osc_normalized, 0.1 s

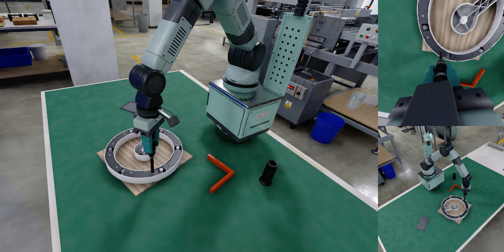R 479 95 172, 0 1 -100, -81 -59 -1, 29. Camera 659 572 616, -45 -68 -58, -85 52 6

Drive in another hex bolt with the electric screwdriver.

[0.001, 0.000, -0.003, 0.000, 0.000, 0.000, 1.00]
